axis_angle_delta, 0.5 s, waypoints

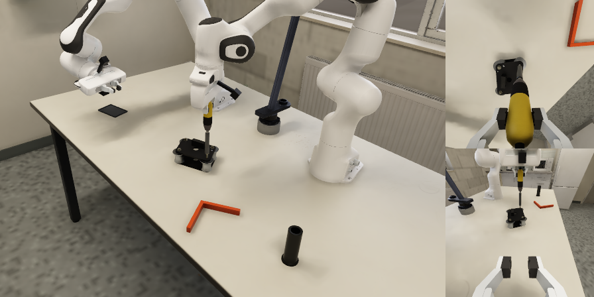R 528 -360 204, -26 94 -22, 96 27 0, 22. L 412 69 258, 0 0 -100, 89 46 0, 31. Camera 1164 945 818, -58 -62 -53, -74 67 4

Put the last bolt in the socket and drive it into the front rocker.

right position: 0.0 0.0 -0.1; rotation: 0.76 0.13 -0.63 0.4
left position: 0.0 0.0 -1.6; rotation: 0.04 -0.45 0.89 0.9; gripper: 0.0
